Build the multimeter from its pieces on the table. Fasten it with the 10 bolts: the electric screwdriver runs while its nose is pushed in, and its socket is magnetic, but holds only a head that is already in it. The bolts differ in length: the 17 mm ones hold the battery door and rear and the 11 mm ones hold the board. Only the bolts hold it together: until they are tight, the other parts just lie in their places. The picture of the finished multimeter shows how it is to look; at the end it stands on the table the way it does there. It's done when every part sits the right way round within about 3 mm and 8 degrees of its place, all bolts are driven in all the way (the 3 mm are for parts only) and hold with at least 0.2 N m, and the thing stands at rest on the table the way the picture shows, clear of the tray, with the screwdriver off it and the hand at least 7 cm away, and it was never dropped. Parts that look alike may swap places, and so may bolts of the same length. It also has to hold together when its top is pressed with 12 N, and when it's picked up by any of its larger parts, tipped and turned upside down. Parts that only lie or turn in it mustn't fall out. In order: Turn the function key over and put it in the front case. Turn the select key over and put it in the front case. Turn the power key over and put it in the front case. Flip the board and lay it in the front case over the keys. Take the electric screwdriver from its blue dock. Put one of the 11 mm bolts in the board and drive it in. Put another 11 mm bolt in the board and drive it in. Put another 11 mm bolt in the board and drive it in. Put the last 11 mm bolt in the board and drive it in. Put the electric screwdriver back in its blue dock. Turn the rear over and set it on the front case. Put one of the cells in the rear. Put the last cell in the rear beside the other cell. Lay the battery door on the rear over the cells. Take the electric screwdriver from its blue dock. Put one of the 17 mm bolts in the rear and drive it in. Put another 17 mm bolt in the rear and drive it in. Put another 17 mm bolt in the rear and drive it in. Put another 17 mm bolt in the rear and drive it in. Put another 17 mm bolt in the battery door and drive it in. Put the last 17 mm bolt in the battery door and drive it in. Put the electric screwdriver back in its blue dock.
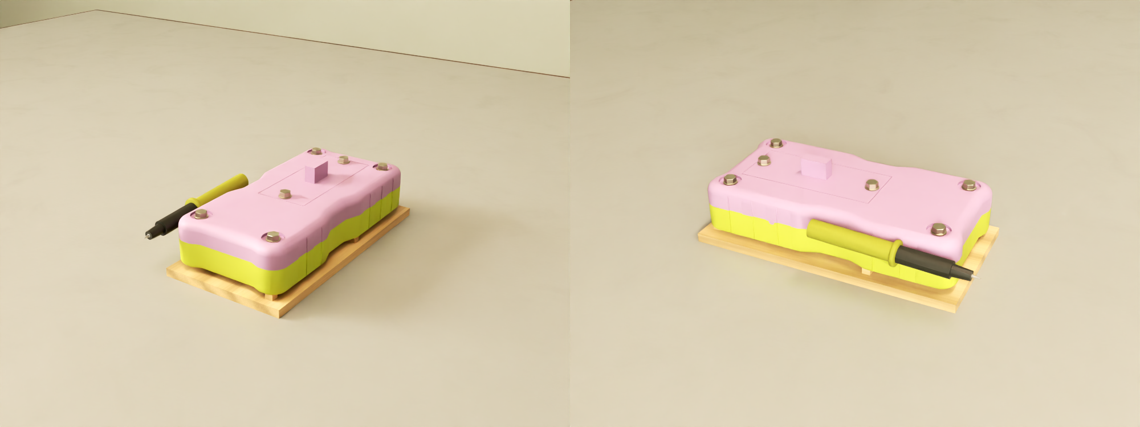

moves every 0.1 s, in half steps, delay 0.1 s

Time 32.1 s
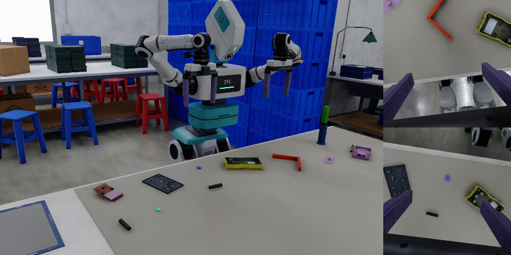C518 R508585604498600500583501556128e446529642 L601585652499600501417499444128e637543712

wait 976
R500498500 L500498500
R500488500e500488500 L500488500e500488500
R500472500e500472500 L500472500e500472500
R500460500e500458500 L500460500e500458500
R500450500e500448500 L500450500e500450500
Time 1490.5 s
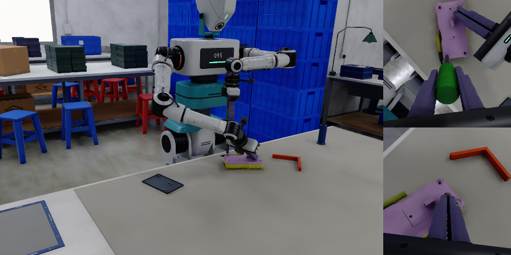C518 R576646605549565558576500435003e470581580 L542611615498600499507499400032e610539650

hold
hold
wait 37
L500504500
L500510500
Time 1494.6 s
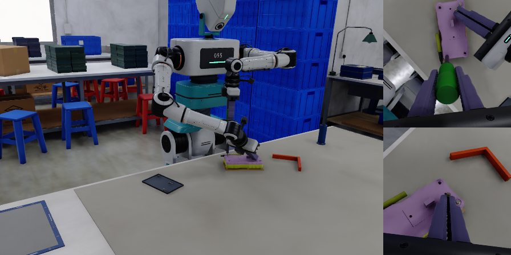C518 R576646605549566558576500435003e470580580 L542612615498600499507499400032e610539650

L500512500
L500512500
L500512500
L500514500
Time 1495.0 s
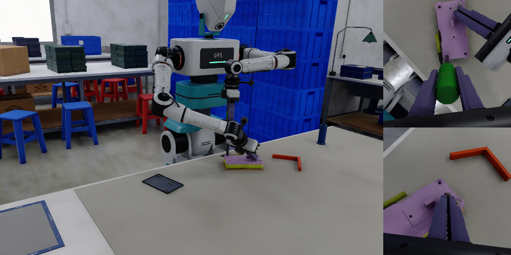C518 R576646605549566558576500435003e470580580 L542614615498600499507499400032e610540650

hold
hold
L502508499
L502510499
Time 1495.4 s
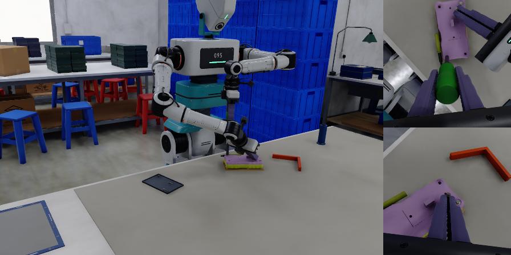C518 R576646605549566558576500435003e470580580 L542614615498600499507499400032e610541650

hold
hold
hold
hold
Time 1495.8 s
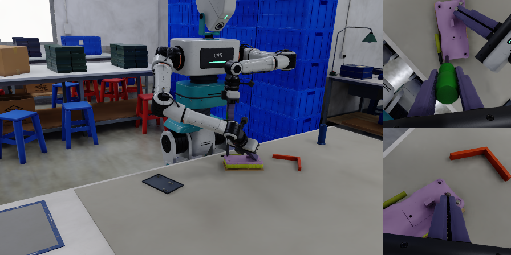C518 R576646605549566557576500435003e470580580 L542615615498600499507499400032e610541650

hold
hold
L500510500
hold
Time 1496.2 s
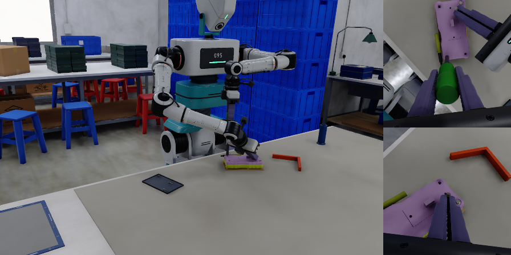C518 R576646605549566557576500435003e470580580 L542615615498600499507499400032e610541650

hold
L502510499
hold
hold
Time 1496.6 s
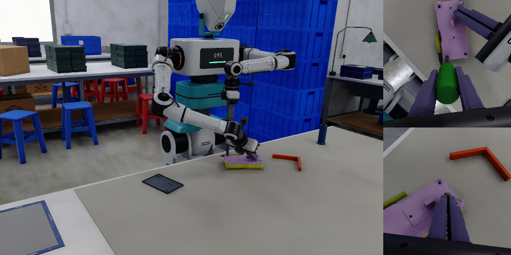C518 R576646605549566557576500435003e470580580 L542615615498600499507499400032e610541650

L500510500
hold
L500512500
hold
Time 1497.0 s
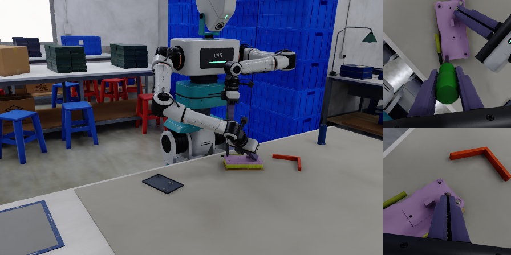C518 R576646605549566557576500435003e470580580 L542615615498600499507499400032e610541650

hold
hold
hold
hold
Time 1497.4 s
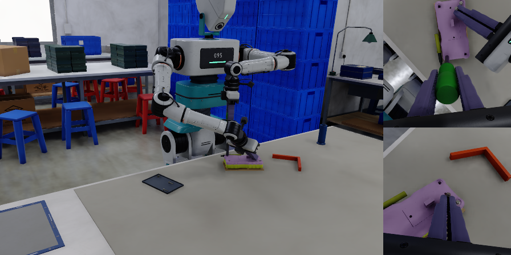C518 R576646605549566557576500435003e470580580 L542615615498600499507499400032e610541650

hold
L502512499
hold
hold
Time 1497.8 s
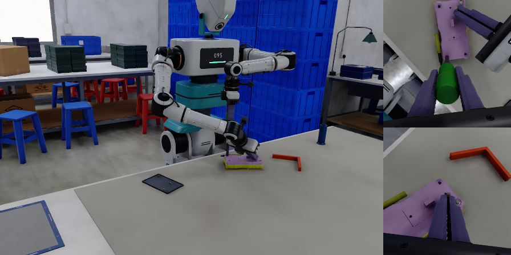C518 R576646605549566557576500435003e470580580 L542616615498600499507499400032e610541650

hold
hold
hold
L501512502
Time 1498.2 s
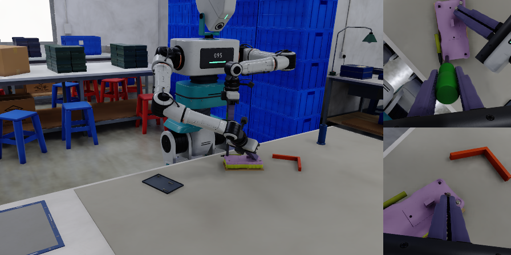C518 R576646605549566557576500435003e470580580 L542616615498600499507499400032e610541650

hold
hold
L502512499
hold
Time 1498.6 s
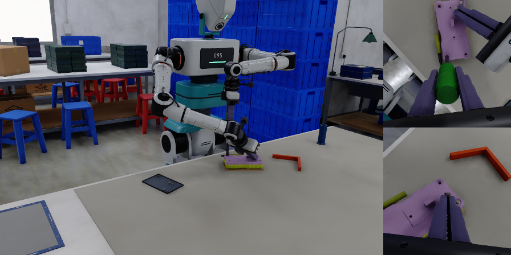C518 R576646605549566557576500435003e470580580 L542616615498600499507499400032e610541650

hold
hold
L500512500
hold
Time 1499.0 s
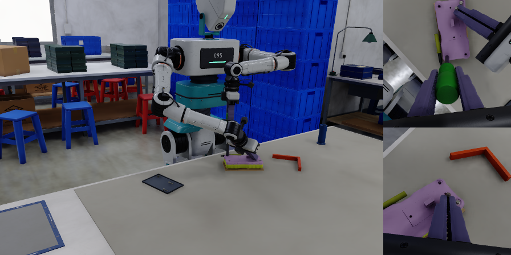C518 R576646605549566557576500435003e470580580 L542616615498600499507499400032e610541650

hold
L503512501
hold
hold
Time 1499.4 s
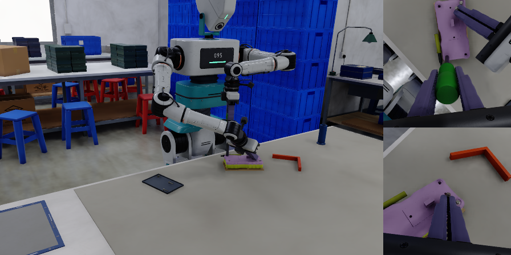C518 R576646605549566557576500435003e470580580 L542616615498600499507499400032e610541650

L500512500
hold
hold
hold
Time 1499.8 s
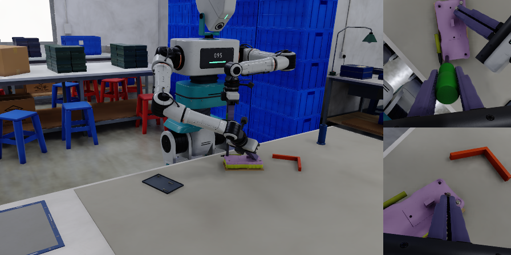C518 R576646605549566557576500435003e470580580 L542616615498600499507499400032e610541650

hold
hold
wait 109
L503510501
L502506499
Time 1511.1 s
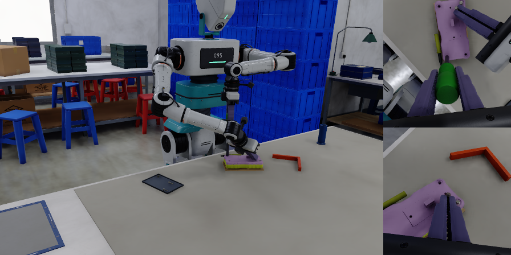C518 R576646605549566557576500435003e470580580 L542616615498600499507499400032e610541650

L502498499
L500490500
L500484500
L502476499
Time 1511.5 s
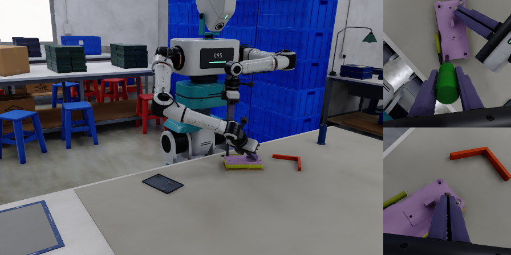C518 R576646605549566558576500435003e470580580 L542615615498600499507499400032e610541650

L502476499
L500486500
R497506499
R497500499
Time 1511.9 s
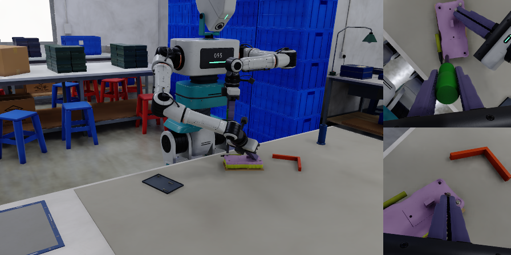C518 R576646605549566558576500435003e470580580 L542611615498600499507499400032e611539650

R492492496
R487480494502502499500 L500498500
R472476493512506491500
R450480493521510482500 L500496500
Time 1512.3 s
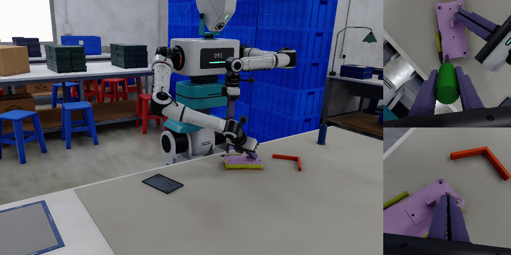C518 R574644605549566557576501435003e468579579 L542611615498600499507499400032e610539650

R431486493528514472500 L498482490500498500500
R423486493532518467500 L496458478500494500500
R417486490534520464500 L497438463499492498500
R417486488531520463500 L499428451499494498500
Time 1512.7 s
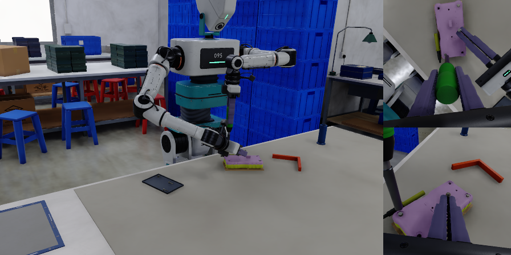C518 R560640603566544562568500427003e448585585 L542606612498600499509499400032e609537650

R427488489526518467500 L505446449500500500500
R443490491520514473500 L509476454500508500500
R467494493511508483500 L508496469500508500500
R486498497 L504500488
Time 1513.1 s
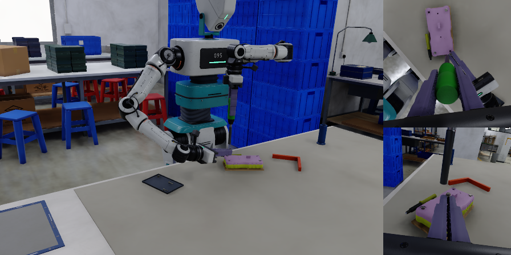C518 R544637600581514557558500418003e433590597 L542596602498600500509500400032e604531647

R498500501502500499500
hold
hold
hold
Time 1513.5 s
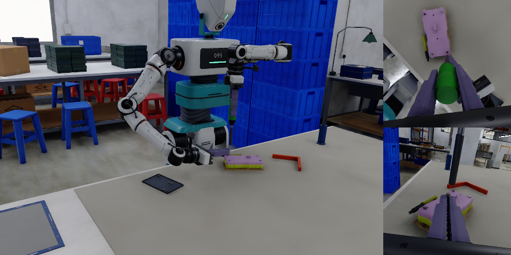C518 R542637600582511556557500418003e432591598 L543596601498600500507500400032e604532647

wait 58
R500498500
R503496501497500503500
R507492502496500506500e495482487
R511488502495500508500
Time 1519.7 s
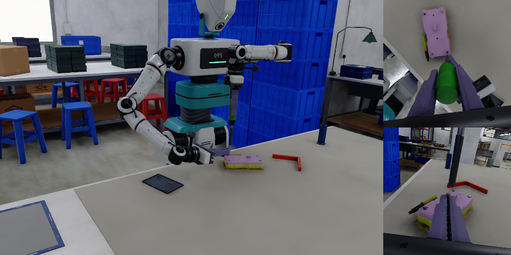C518 R543636600582513556557500418003e432590597 L543596601498600500507500400032e604532647

R511486502493500509500
R508488504494500507500
R503488503497500503500
R500492500
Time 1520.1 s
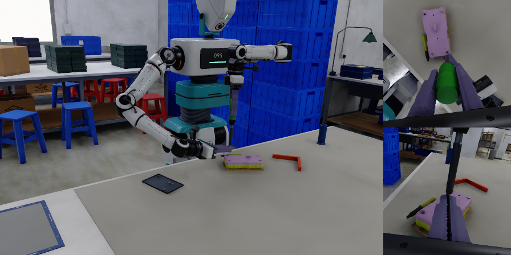C518 R545633601581520556557500418003e430586595 L543596601498600500507500400032e604532647

R499494498
hold
R499496498503500497500
R500496500505500492500
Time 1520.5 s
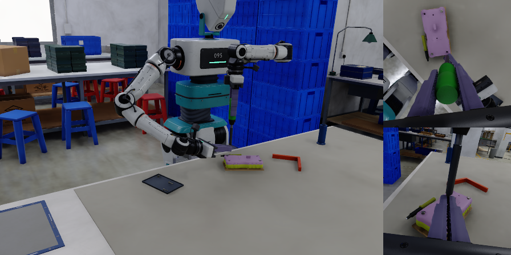C518 R545633600581521556557500418003e430585594 L543595600498600499507499400032e604532647

R501496502508500488500 L500502500500498500500
R501496502508500488500 L500502500500490500500
R503494501505500492500 L502500499499478498500
R503494501502500495500 L502500499499460498500
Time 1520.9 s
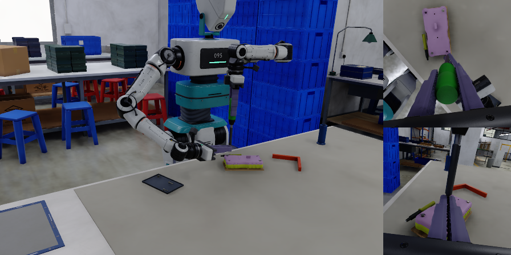C518 R545633600582512556557500418003e431588596 L543595600498600499513500401032e604532647

L501502502499446498500
L500502500500442500500
L502502499500440500500
L502502499500440500500
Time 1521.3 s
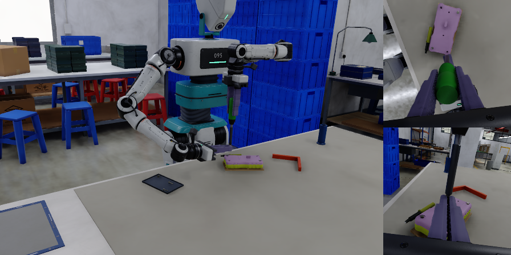C518 R545632600582511556557499418003e432589596 L543595600498600499550500413032e604531647

L503502501499440498500
L501502502499440498500
R500498500 L500502500500442500500
L502502499500450500500
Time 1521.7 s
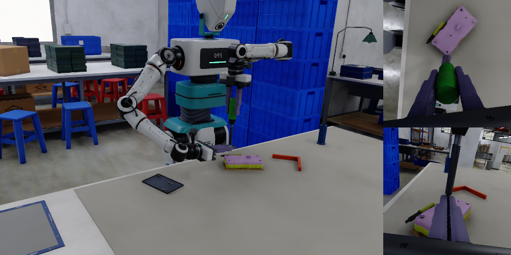C518 R545632600582511556557499418003e432589596 L544595600499600498583500444032e604529647

L502502499500464500500
L500502500499488498500
L500502500499508498500
R500496500 L500502500499516498500
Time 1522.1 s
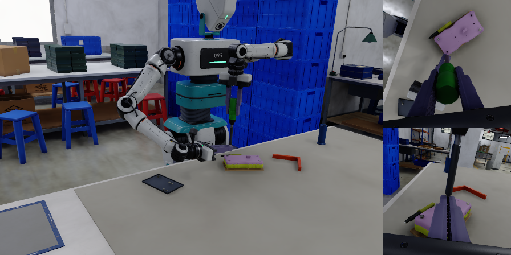C518 R545632600582511556557499418003e432589596 L544595599499600498592500460032e604529647

L500502500500514500500
R500494500
hold
hold
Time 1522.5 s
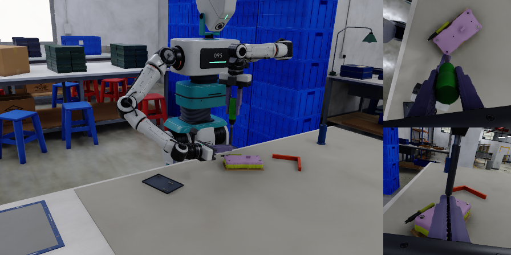C518 R545632600582511556557499418003e432589596 L544595599499600498589500454032e604529647

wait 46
L501504502500502500500
R500498500 L501504502500504500500
L500504500500512500500
R498500501 L500504500502530499500
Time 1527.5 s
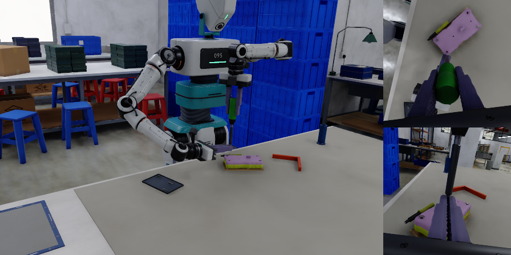C518 R545632600582511556557499418003e432589596 L544595599499600498588500452032e604529647

L500502500502544499500
L501502502499550498500
R500498500 L501502502499554498500
L500504500499556498500
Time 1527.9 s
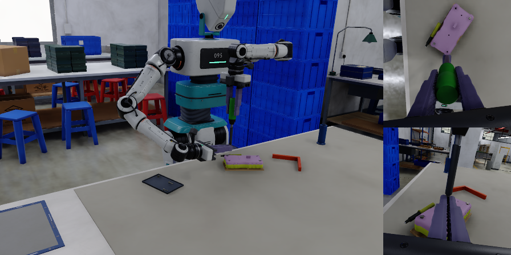C518 R545632600582510556557499418003e432589596 L543595600499600498567500426032e604530647

L500502500500556500500
L500500500500554500500
L500500500500554500500
L498500501499554498500
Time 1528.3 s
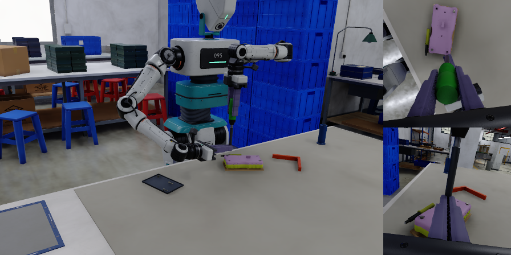C518 R545632600582510556557499418003e432589596 L543596600498600499531500405032e604531647

L498500501499550498500
L500498500500540500500
L500498500500524500500
R501498502 L500498500500502500500
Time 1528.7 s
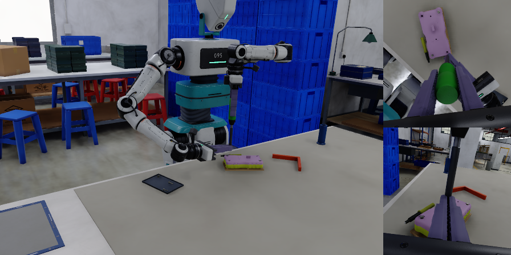C518 R545632600582510556557499418003e432589596 L543596601498600499498499400032e604532647

L500498500500488500500
R500496500 L499500498500484500500
L499500498500486500500
hold
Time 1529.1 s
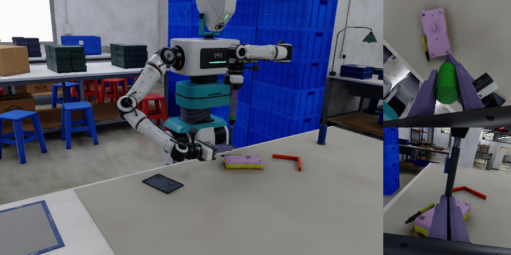C518 R545632600582510556557500418003e432589596 L543596601498600500505500400032e604532647

hold
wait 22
R500500500500500500514
R500500500500500500511
hold
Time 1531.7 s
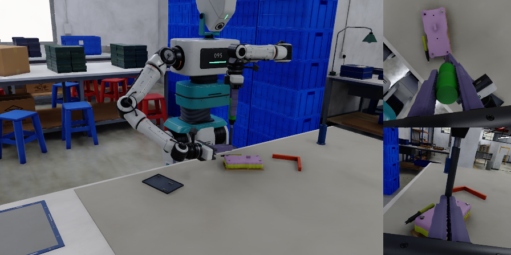C518 R545632600582511556557499418003e432589596 L543595600499600500507500400032e604532647

hold
hold
hold
hold
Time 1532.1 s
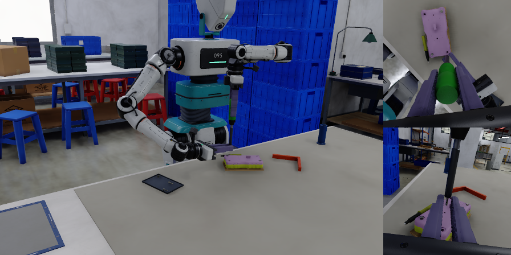C518 R545631600582510556557499418014e432589596 L543596600498600500507500400032e604532647

hold
hold
hold
hold
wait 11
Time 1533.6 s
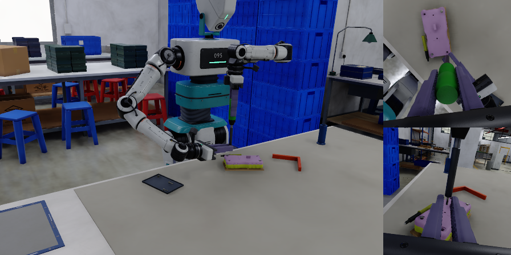C518 R545632600582510556557499418014e432589596 L543596600498600500507500400032e604532647

hold
hold
hold
hold
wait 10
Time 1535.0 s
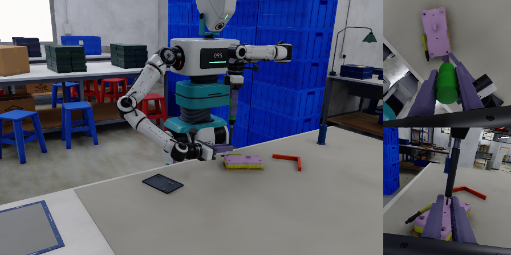C518 R545632600582510556557499418014e432589596 L543596600498600500507500400032e604532647

hold
hold
hold
hold
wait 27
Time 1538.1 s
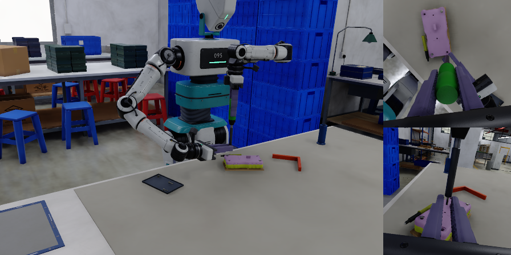C518 R545632600582510556557499418014e432589596 L543596600498600500507500400032e604532647

hold
hold
hold
hold
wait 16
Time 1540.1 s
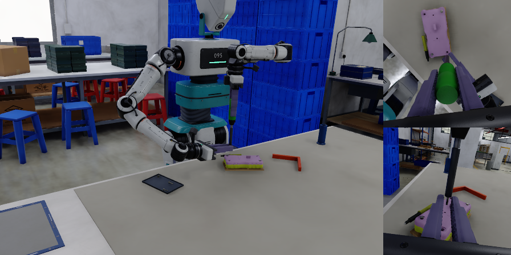C518 R545632600582510556557499418014e432589596 L543596600498600500507500400032e604532647

hold
hold
hold
hold
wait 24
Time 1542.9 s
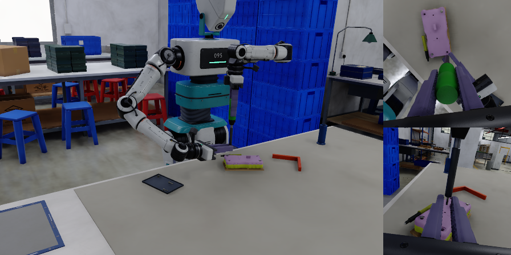C518 R545632600582510556557499418014e432589596 L543596600498600500507500400032e604532647

hold
hold
hold
hold
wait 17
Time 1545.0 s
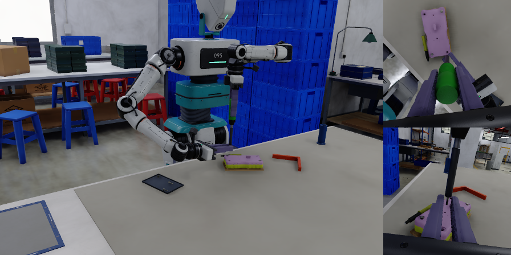C518 R545632600582510556557499418014e432589596 L543596600498600500507500400032e604532647

hold
hold
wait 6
R492500495
R483500489500500500503
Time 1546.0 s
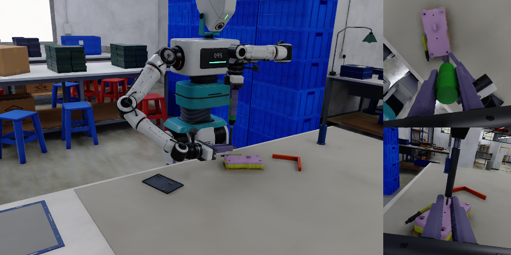C518 R545632600582510556557499418014e432589596 L543596600498600500507500400032e604532647

R470502481499496503500 L500500500
R459506475496488506500 L500504500
R452512475487474516500 L500518500
R447520477479458523495 L500532500
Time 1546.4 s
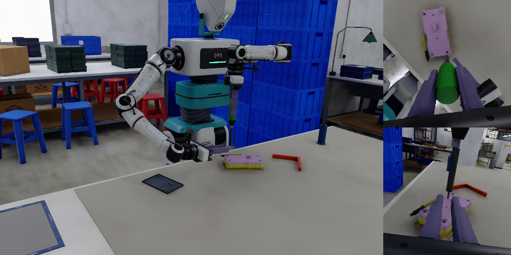C518 R539632597579513559560499420017e431587595 L543596600498600500507500400032e604532647

R442522475473452525500 L500542500
R442524475469450526500 L501546502
R438524472466448523500 L499538503
R439524469465446520500 L500528500
